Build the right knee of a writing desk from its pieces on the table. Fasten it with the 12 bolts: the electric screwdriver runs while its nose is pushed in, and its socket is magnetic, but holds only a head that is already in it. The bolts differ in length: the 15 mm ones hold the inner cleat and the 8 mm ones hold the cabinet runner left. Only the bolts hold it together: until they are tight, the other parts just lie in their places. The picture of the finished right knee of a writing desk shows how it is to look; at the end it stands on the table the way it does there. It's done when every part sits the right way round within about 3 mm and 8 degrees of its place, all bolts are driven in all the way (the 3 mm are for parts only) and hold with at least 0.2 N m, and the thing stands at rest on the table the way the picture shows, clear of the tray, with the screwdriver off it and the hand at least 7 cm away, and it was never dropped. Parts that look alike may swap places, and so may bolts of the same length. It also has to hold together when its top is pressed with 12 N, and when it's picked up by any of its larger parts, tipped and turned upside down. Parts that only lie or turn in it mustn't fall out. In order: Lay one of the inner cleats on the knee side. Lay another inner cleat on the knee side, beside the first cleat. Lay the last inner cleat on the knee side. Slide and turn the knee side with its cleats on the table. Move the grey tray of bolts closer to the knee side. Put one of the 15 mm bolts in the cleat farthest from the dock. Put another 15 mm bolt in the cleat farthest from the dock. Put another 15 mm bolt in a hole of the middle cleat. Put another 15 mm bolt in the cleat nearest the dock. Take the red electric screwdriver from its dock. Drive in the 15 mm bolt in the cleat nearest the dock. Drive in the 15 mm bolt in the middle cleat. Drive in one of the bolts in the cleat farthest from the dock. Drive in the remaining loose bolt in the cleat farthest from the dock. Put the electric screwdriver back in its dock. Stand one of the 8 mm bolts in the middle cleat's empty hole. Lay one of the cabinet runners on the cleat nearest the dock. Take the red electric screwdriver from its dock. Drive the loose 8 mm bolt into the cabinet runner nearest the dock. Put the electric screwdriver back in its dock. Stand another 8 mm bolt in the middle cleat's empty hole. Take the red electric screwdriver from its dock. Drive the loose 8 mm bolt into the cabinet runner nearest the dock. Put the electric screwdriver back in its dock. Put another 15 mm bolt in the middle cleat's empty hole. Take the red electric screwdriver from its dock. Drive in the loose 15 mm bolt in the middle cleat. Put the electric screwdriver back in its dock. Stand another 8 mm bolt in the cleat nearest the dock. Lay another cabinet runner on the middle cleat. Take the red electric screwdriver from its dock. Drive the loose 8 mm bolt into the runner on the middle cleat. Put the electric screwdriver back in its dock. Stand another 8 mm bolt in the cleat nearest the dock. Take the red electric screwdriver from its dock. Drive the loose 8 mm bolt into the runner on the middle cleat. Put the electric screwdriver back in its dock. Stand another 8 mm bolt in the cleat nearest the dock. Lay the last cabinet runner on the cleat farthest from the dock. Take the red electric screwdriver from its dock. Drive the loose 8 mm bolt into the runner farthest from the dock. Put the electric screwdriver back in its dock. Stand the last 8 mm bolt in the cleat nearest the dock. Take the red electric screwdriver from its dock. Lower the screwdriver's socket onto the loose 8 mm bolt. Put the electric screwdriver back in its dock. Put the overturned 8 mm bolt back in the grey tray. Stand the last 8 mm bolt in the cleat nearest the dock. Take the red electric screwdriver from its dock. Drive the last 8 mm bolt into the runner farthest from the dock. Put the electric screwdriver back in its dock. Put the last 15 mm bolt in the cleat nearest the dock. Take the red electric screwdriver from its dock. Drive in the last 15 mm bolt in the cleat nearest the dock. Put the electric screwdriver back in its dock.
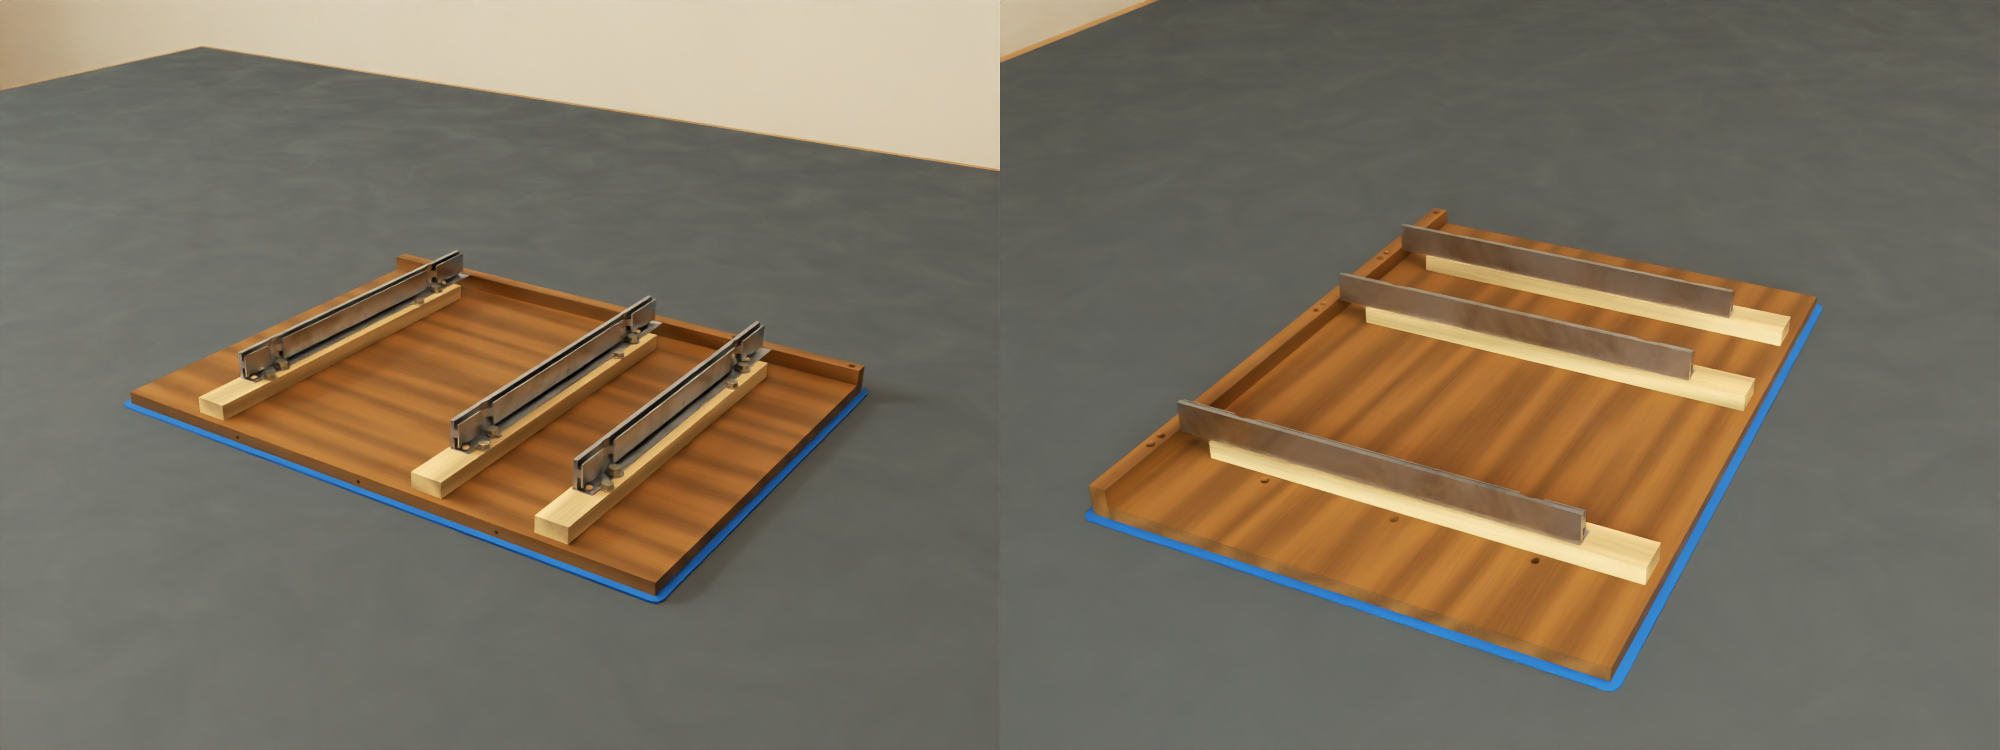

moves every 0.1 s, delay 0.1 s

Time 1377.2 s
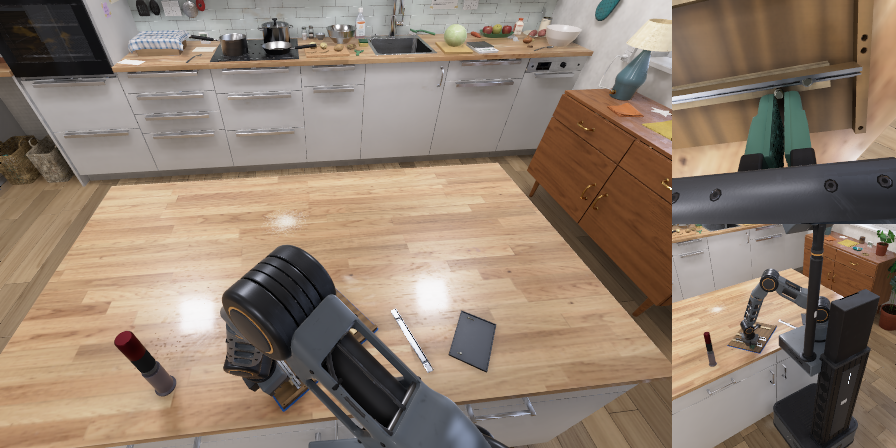C543 R465703333518597517566500425006e485578303

hold
hold
hold
hold
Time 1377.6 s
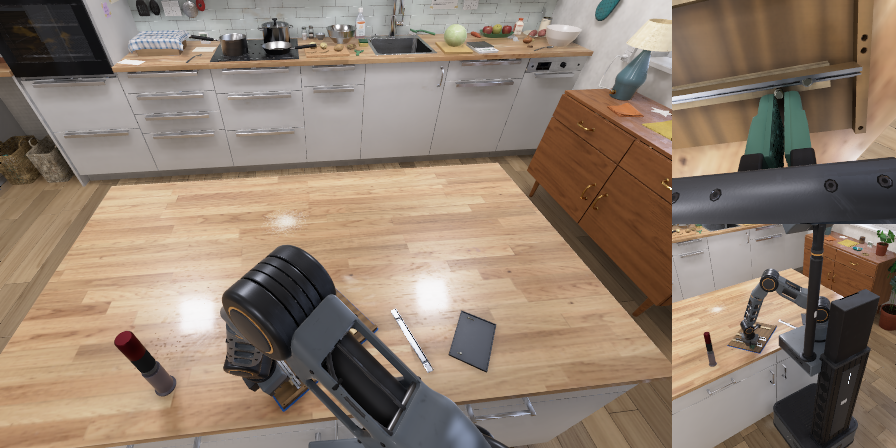C543 R465703333518597517566500425006e485578303

R500501500500500500514
R500501500500500500507
hold
hold
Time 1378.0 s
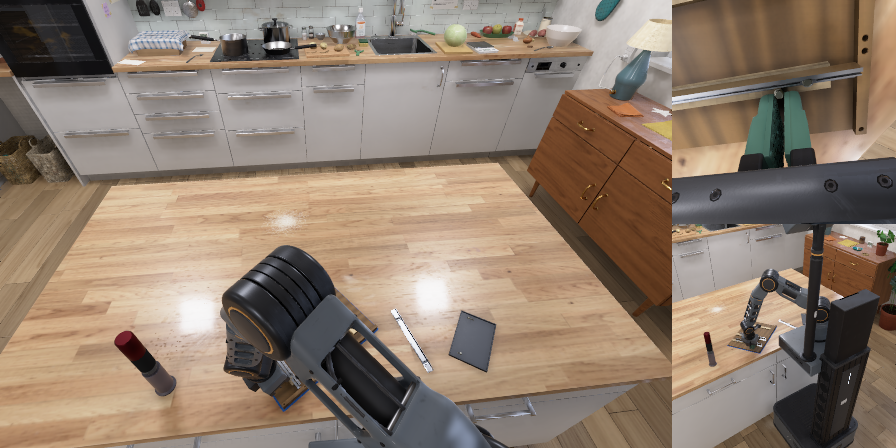C543 R465703333518597517566500425006e484578304

hold
R500499500
hold
hold
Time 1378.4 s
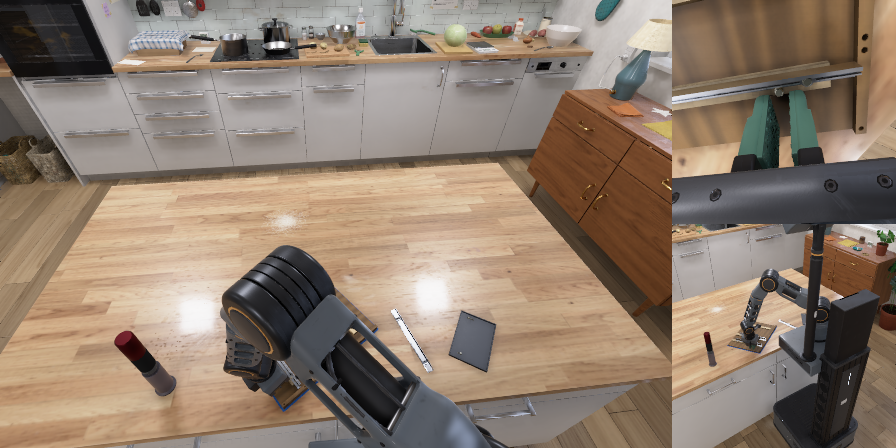C543 R465703333518597517566500425013e485578304

hold
hold
hold
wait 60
R500495499
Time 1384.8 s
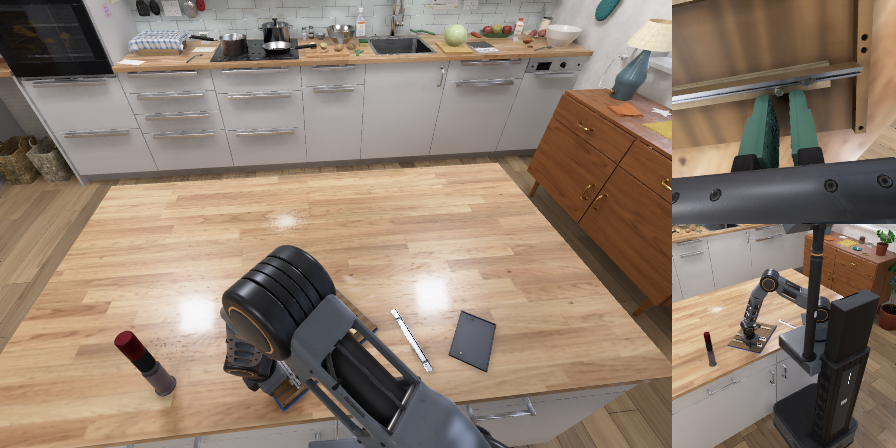C543 R465703333518597517566500425013e485578304

R499488498500500500528
R502481499500502500500
R509476501500505500500
R522481508499512501500
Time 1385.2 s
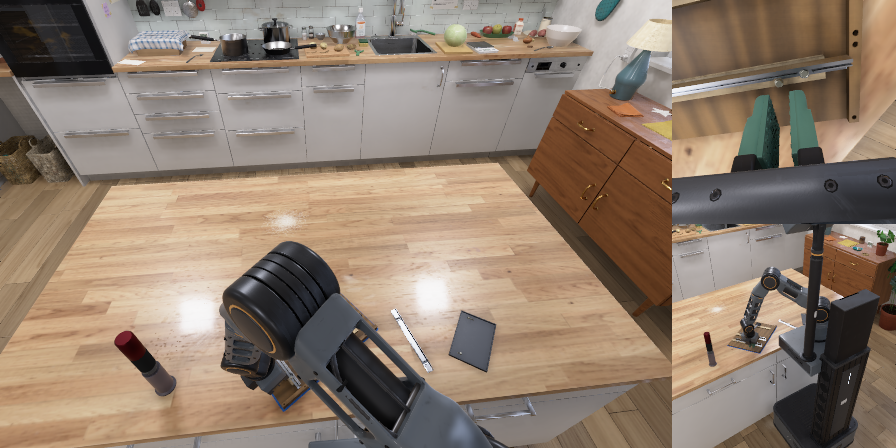C543 R465698332518597517565500424014e486574302

R536490516498520501500
R544497521498526501500
R544499522499530502500
R543498522499532503500
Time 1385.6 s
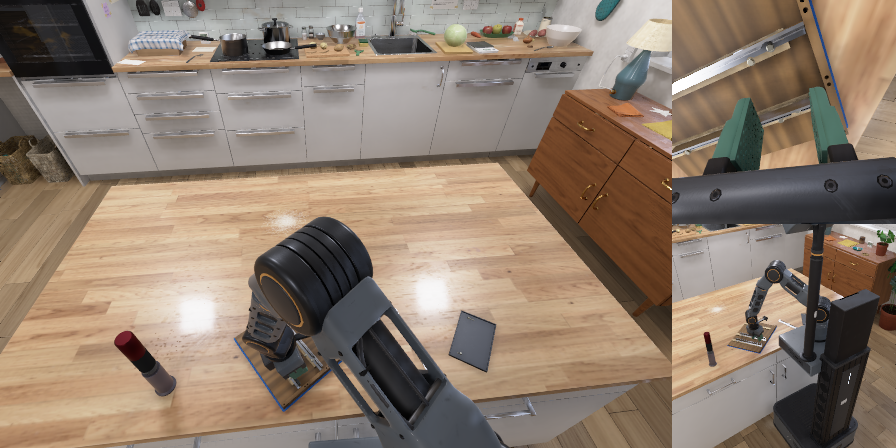C543 R476693337520597510547500412041e496569307

R541498521500532503500
R540498521501533503500
R539498520501533503500
R539498520501532503500
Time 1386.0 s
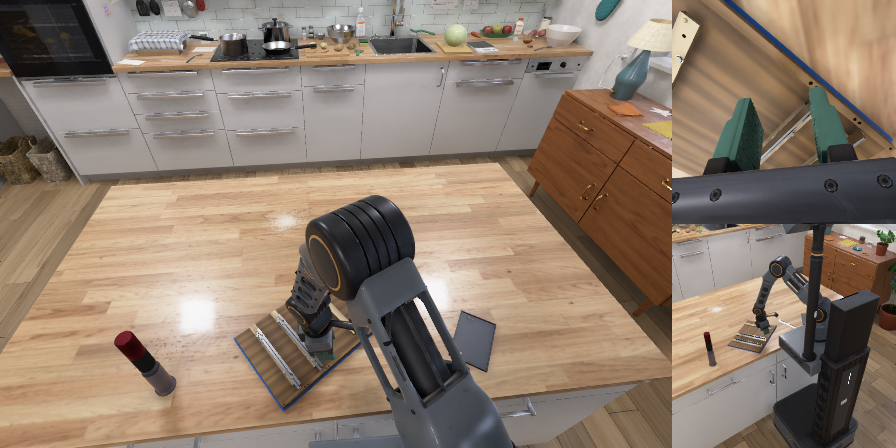C543 R497692348517598499494500400041e508568315

R540499522502533503500
R540499522502532504500
R542499521503532504500
R544498522503532503500
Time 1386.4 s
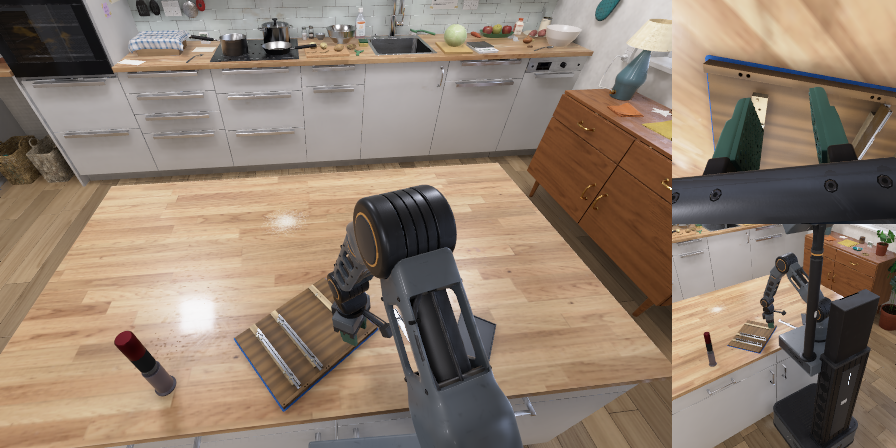C543 R514692357510599494447500415041e521568321

R543498523504530503500
R542498523504527503500
R540498522504523502500
R532498517503516501500
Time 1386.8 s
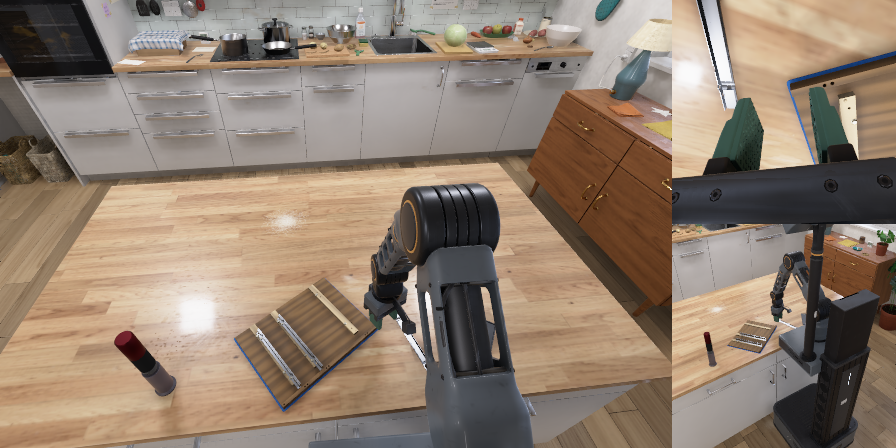C543 R533691367502600497415500447041e535569325

R521498511502508501500
R510498506502503500500
hold
hold
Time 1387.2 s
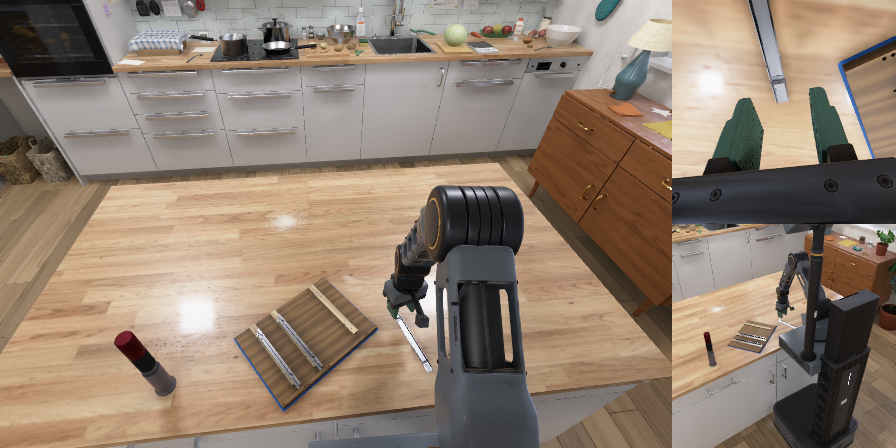C543 R543690373500600500408500462041e541570326

R500500500
hold
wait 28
R500501500500500500480
R502505496
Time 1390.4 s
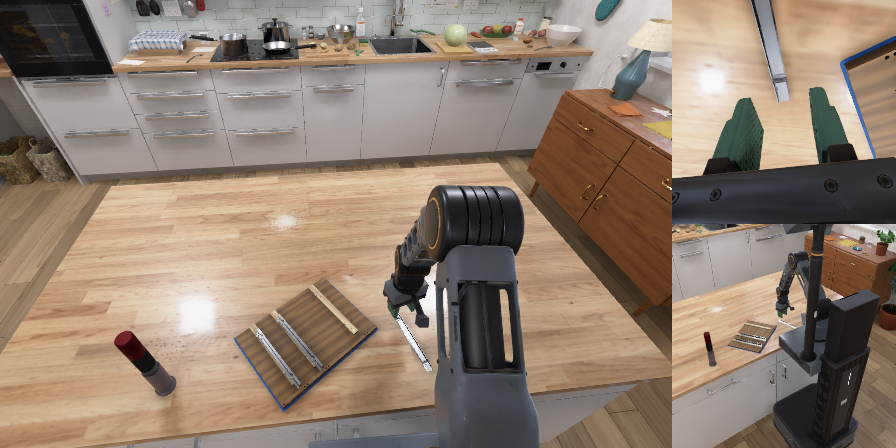C543 R543690373501600500408501462041e541569326

R504511491
R505517486
R505521485
R504522488
